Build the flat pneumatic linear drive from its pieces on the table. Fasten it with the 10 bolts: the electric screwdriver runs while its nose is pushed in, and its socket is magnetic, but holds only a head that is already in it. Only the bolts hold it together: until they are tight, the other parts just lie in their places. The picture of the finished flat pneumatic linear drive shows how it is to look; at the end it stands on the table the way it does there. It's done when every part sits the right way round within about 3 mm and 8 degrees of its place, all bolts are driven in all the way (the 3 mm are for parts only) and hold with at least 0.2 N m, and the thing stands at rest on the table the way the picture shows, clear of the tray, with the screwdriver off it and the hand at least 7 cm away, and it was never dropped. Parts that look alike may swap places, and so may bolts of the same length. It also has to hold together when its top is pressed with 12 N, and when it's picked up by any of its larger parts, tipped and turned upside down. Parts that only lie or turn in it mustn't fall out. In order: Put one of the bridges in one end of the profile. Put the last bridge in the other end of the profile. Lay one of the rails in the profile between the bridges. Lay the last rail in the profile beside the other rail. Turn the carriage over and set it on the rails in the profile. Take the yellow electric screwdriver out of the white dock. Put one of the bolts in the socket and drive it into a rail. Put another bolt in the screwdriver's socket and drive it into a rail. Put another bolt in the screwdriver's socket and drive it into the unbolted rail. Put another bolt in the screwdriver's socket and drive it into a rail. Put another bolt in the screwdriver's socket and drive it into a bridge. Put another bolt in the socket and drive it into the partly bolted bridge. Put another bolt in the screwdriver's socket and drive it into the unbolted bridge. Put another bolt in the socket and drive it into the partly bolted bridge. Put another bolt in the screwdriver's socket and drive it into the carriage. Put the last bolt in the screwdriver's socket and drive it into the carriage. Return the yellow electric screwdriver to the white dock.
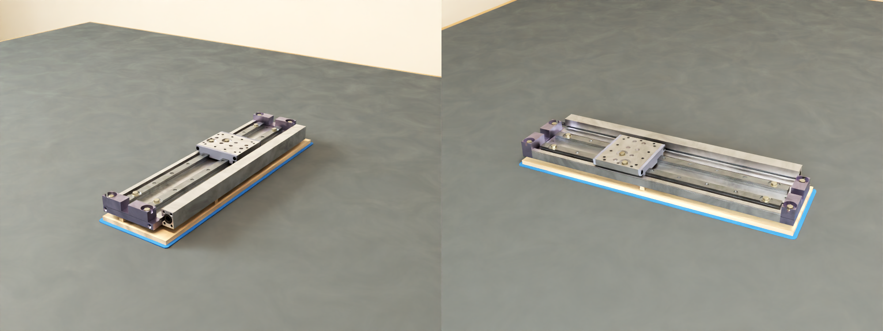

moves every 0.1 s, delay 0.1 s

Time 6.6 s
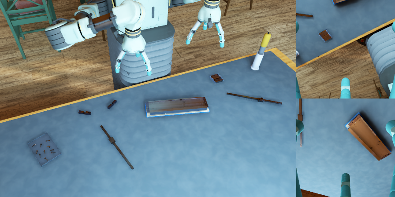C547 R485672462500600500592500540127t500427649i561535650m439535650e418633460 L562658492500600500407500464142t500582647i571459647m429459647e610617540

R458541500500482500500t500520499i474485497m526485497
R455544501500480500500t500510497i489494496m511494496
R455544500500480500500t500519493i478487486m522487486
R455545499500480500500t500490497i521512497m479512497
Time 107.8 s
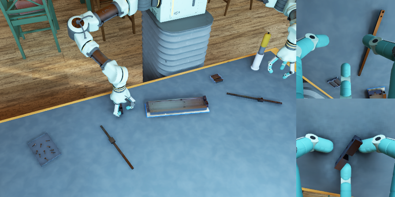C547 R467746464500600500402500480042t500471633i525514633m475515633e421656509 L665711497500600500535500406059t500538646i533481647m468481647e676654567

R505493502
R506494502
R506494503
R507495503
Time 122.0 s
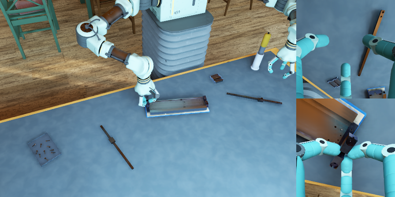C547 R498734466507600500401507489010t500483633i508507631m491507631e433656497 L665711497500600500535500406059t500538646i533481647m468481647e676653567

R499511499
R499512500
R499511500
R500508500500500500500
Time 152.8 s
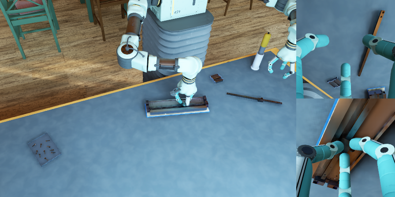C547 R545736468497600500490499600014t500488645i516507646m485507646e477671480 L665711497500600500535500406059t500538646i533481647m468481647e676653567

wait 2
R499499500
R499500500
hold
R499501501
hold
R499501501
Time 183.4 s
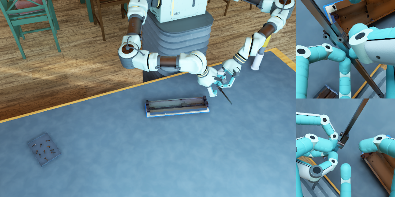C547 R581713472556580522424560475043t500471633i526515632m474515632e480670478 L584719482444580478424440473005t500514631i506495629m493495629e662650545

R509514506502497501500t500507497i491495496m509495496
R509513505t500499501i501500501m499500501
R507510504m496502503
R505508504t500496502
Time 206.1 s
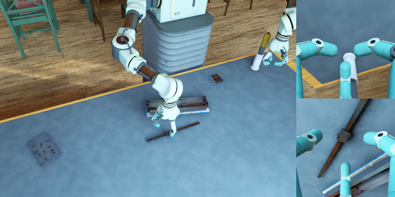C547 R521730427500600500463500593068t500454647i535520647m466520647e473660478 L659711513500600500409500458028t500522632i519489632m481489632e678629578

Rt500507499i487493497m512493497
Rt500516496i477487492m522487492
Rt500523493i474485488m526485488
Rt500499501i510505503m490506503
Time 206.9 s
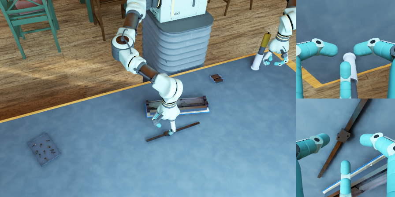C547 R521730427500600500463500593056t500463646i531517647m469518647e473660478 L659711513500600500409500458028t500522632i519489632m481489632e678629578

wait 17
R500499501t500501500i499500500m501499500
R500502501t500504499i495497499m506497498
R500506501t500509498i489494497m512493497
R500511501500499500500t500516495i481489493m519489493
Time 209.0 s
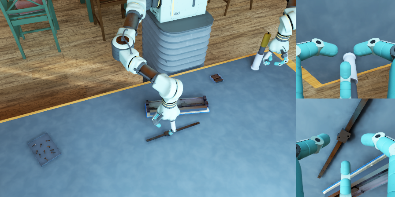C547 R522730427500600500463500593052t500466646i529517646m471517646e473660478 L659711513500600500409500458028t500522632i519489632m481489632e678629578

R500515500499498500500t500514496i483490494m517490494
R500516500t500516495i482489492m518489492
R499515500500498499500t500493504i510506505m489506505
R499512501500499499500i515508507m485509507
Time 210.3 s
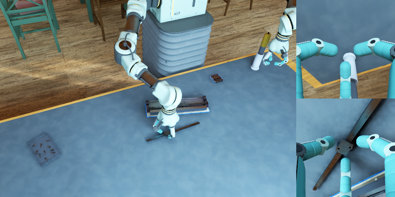C547 R522740426501600499461501592037t500474646i524513646m477514646e475666478 L659711513500600500409500458028t500522632i519489632m481489632e678629578

Rt500504500i496498500m504498500
Rt500504500m504498500
Rt500504500i496498500m504498500
Rt500504500i496498500m504497500
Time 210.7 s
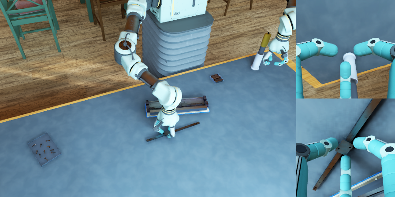C547 R522740426501600499461501592028t500479646i519511646m481511646e475666478 L659711513500600500409500458028t500522632i519489632m481489632e678629578

Rt500504500m499500500
Rt500504500i496498500
Rt500504500i500501500
Rt500504500i501501500
Rt500504498i493496497m508495497
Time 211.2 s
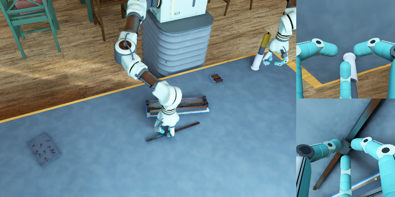C547 R522740426501600499461501592022t500484647i516510646m481511647e475666478 L659711513500600500409500458028t500522632i519489632m481489632e678629578

hold
Rt500504497
Rt500503499i493496497m507496497
Rt500503499i492496497m508496497
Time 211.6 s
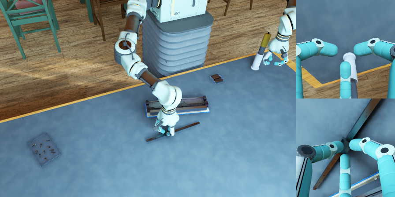C547 R522740426501600499461501592015t500487645i514507646m483508646e475666478 L659711514500600500409500458028t500522632i519489632m481489632e678629578

Rt500504498i491496496m509496496
Rt500505497i490495495m511495495
Rt500506497i489495494m512495494
Rt500507497i488494494m513494494
Ri487494493m514493493
Rt500508496i486493492m515493492
Rt500509495i485492491m516492491
Rt500510495i484492491m517492491
R500499501t500511494i483491490m518491490
R501496501i482491489m519490489
R501491501t500512493i481490488m520490488
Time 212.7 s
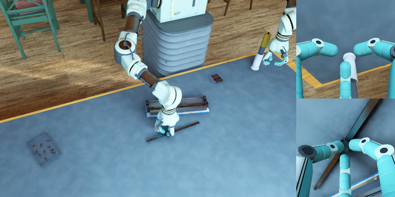C547 R522740426501600499461501592015t500488645i514507646m483508646e475666478 L659711514500600500409500458028t500522632i519489632m481489632e678629578

R502482500t500513493i480490488m521489488
R500477500t500514492i479489487m522489487
R500478500t500515492i478489486m523488486
R499484501t500515491i478488485m524488485
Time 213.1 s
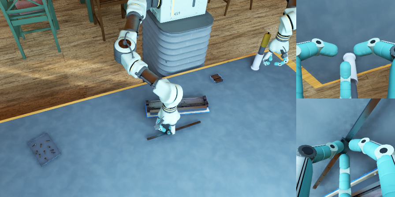C547 R523735426501600499461501592014t500488645i513507646m483508646e475663478 L659711513500600500409500458028t500522632i519489632m481489632e678629578

Rt500516491i477487484m525488484
Rt500517490i476487483m526487483
hold
hold
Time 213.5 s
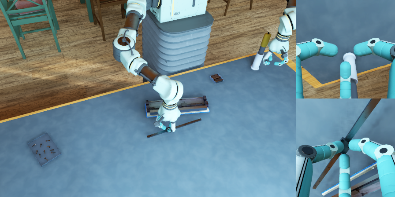C547 R522732426500600499461501592014t500488645i513507646m483508646e474661478 L659711513500600500409500458028t500522632i519489632m481489632e678629578

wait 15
R499496501
R500491502500499500500
R500486503500497500500
R502482506500492500500
R504482509500486500500
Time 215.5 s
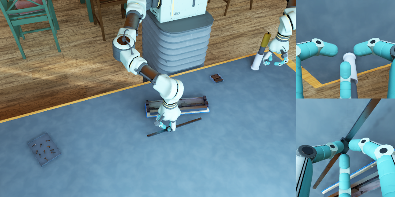C547 R523730426500600499460501592014t500488645i513507646m483508646e474660477 L659711513500600500409500458028t500522632i519489632m481489632e678629578

R506486513500479500500
R507492517500474501500
R507496518501471500500
R508497519501470500500
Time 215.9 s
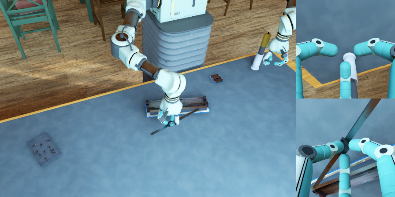C547 R524725430500600499440501580014t500488645i513507646m483508646e472656477 L659711513500600500409500458028t500522632i519489632m481489632e678629578

R508498519501470500500
R509498520500470500500
R508498519500470500500e501501500
R508498519501469500500
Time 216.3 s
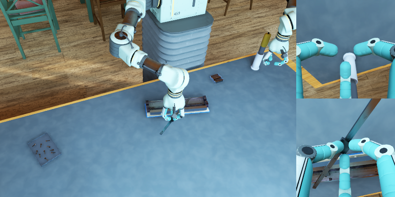C547 R528725437500600500414500552014t500488645i513507646m483508646e471654478 L659711513500600500409500458028t500522632i519489632m481489632e678629578

R508498518501469500500
R508498518501470500500
R508499519501470500500
R508499519501470500500
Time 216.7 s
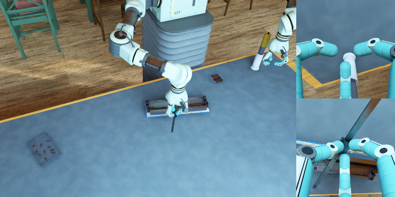C547 R531725443499600500401499515014t500488645i513507646m483508646e471654478 L659711514500600500409500458028t500522632i519489632m481489632e678628578

R508499519501469500500
R507499518501470500500
R507498518501470500500
R508498519501470500500
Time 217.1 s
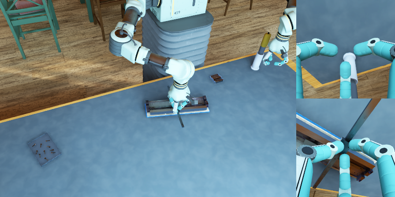C547 R534725450499600501403499476014t500488645i513507646m483508646e471652477 L659711513500600500409500458028t500522632i519489632m481489632e678628578

R508498519501469500500
R508498519501469500500
R507499519501470500500
R508498519501470500500
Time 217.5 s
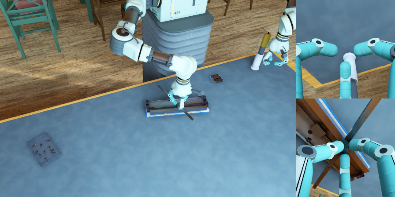C547 R537725456498600501419499441014t500488645i513507646m483508646e473650477 L659711513500600500409500458028t500522632i519489632m481489632e678628578

R508498518502470500500
R508498518502469500500
R507499518502470500500
R507499518501470500500
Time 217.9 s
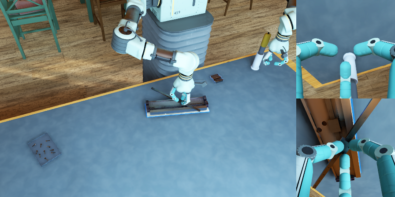C547 R540725463498600501448500415014t500488645i513507646m483508646e475648477 L659711514500600500409500458028t500522632i519489632m481489632e678628578

R508498518501470500500
R508498518501470500500
R507500518502472500500
R506503515501475500500
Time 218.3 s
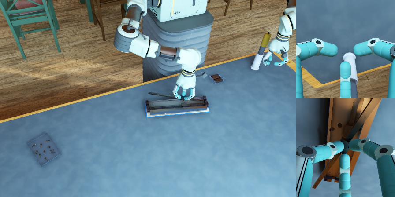C547 R543725469497600502483501401014t500488645i513507646m483508646e478646476 L659711514500600500409500458028t500522632i519489632m481489632e678628578

R505507512501481500500
R502510508501488500500
R500510504
R499508502500498500500
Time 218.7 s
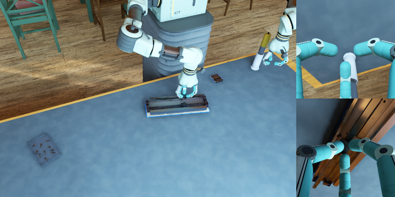C547 R545728474496600502510502400014t500488645i513507646m483508646e481647476 L659711514500600500409500458028t500522632i519489632m481489632e678628578

R499504501
hold
hold
hold
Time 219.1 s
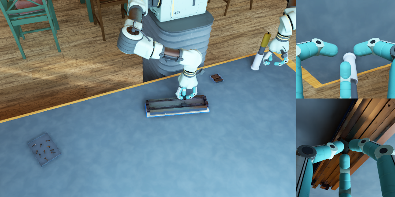C547 R546730474496600502511502401014t500488645i513507646m483508646e481648476 L659711514500600500409500458028t500522632i519489632m481489632e678628578

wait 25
R499500501499500500500
R498503501
R498507501498500500500
R498510501498499500500
R498511501498499500500
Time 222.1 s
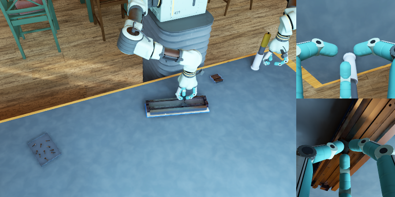C547 R545732474496600501511501401014t500488645i513507646m483508646e481649476 L659711514500600500409500458028t500522632i519489632m481489632e678628578

R498509502
R498505502
R498501501
hold
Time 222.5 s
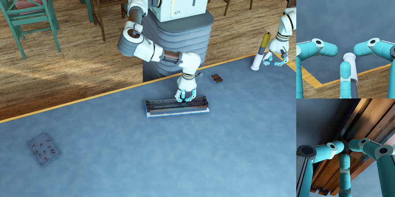C547 R545735474496600499512500401014t500488645i513507646m483508646e481651476 L659711513500600500409500458028t500522632i519489632m481489632e678628578

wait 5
R499500500
hold
hold
hold
hold
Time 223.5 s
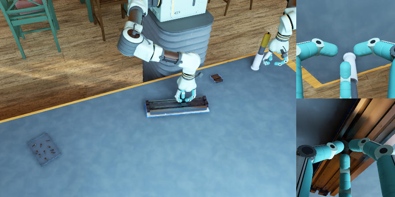C547 R545736474496600499512500401014t500488645i513507646m483508646e481651476 L659711514500600500409500458028t500522632i519489632m481489632e678628578

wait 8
R499500500500500501500
hold
R499499500
R499499500499501500500
R499499501
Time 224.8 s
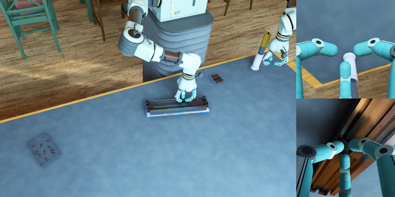C547 R545736474495600500512500401014t500488645i513507646m483508646e482651476 L659711514500600500409500458028t500522632i519489632m481489632e678628578

hold
R498499501
hold
hold
R498500500
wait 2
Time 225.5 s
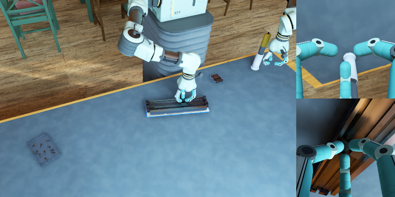C547 R545736474496600499511499401014t500488645i513507646m483508646e482651476 L659711514500600500409500458028t500522632i519489632m481489632e678628578

R499500500
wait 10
R500499500500499500500
R500499501
hold
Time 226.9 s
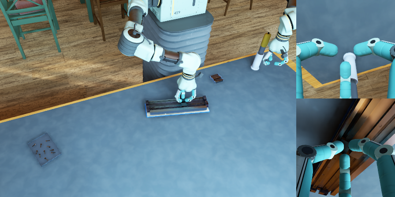C547 R545736474496600499512500401014t500488645i513507646m483508646e482651476 L659711514500600500409500458028t500522632i519489632m481489632e678628578

R499500502
R498499502
R497499501
hold
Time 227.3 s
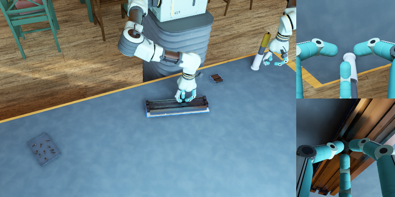C547 R545736474496600499512499401014t500488645i513507646m483508646e482651476 L659711513500600500409500458028t500522632i519489632m481489632e678628578

R498499500
R498500499
R499500499
hold
R500499500
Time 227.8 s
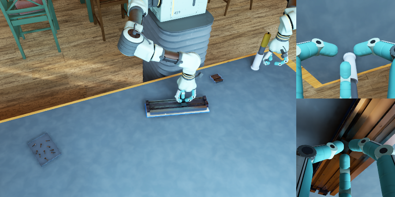C547 R545736474496600499512500401014t500488645i513507646m483508646e482651476 L659711514500600500409500458028t500522632i519489632m481489632e678628578

hold
hold
R499500501
hold
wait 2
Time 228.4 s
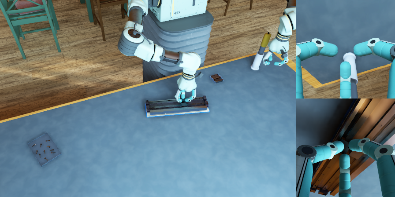C547 R545736474496600499512499401014t500488645i513507646m483508646e482651476 L659711514500600500409500458028t500522632i519489632m481489632e678628578

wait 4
R499499501
R499499501501501499500
hold
R498499501
hold
R498499500
hold
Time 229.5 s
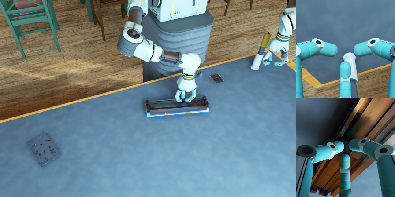C547 R545736474496600500511500401014t500488645i513507646m483508646e481651476 L659711514500600500409500458028t500522632i519489632m481489632e678628578

R499500500
R500500500
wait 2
R500500501
R500499501
hold
R499499501
hold
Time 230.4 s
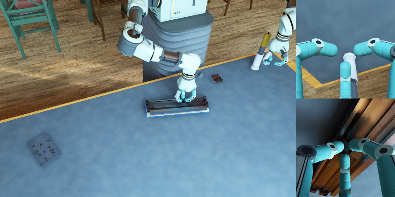C547 R545736474496600500511500401014t500488645i513507646m483508646e481651476 L659711513500600500409500458028t500522632i519489632m481489632e678628578

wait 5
R499499502499499501500
hold
R498499502
R497499501
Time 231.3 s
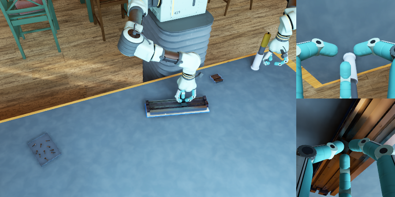C547 R545736474496600499512499401014t500488645i513507646m483508646e482651476 L659711513500600500409500458028t500522632i519489632m481489632e678628578

R497499500
hold
R499500499
hold
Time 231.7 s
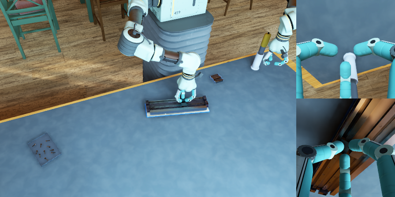C547 R545736474496600499512499401014t500488645i513507646m483508646e482651476 L659711514500600500409500458028t500522632i519489632m481489632e678628578

R500500499
R501500500
R501500501
R500500502
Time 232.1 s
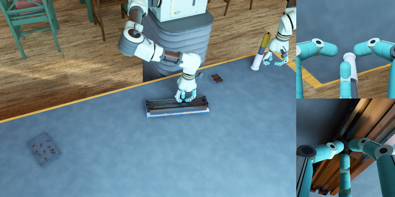C547 R545736474495600499512500401014t500488645i513507646m483508646e482651476 L659711514500600500409500458028t500522632i519489632m481489632e678628578

R499499503
R497498502
hold
R497499501
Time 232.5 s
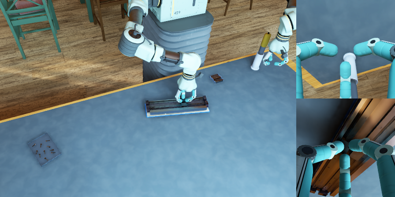C547 R545736474496600499512499401014t500488645i513507646m483508646e482651476 L659711513500600500409500458028t500522632i519489632m481489632e678628578

hold
hold
hold
hold
R498499501
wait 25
Rt500514492i479489486m523489486
Rt500504497i490495494m513495493
Rt500493501i502502500m502501499
Rt500490502i506504501m498503500
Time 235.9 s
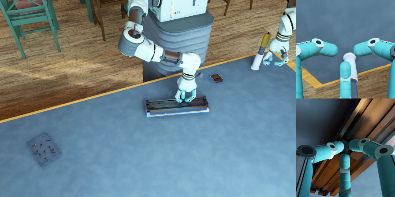C547 R545736474496600499512499401015t500488645i513507645m483508646e482651476 L659711514500600500409500458028t500522632i519489632m481489632e678628578

R498499501t500489503i507505502m498504501
Rt500495501i505503501
Rt500499500i502501500m498501500
Rm499500500
Ri499500500
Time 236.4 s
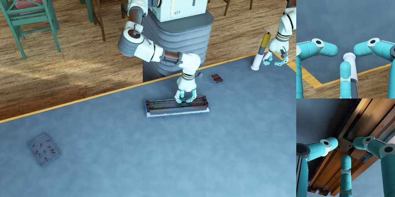C547 R545736474495600499512499401028t500478647i520511646m481511646e482651476 L659711514500600500409500458028t500522632i519489632m481489632e678628578

R499497501t500499500i501501500m499500500
R499494501500500499500t500498500i502501500m498501500
R499489500t500499500i501500500m499500500
R498484501500500498500t500493500i506504500m494504500
R498481501501500497500t500496500i503502500m497502500
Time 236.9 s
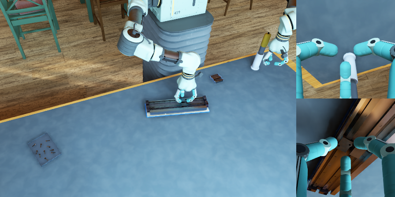C547 R545735474496600499512499401031t500476647i521512646m480512647e481650476 L659711514500600500409500458028t500522632i519489632m481489632e678628578

R498482502501500496500t500492500i507504500m493504500
R498485501
R499490501
R499495500500500499500
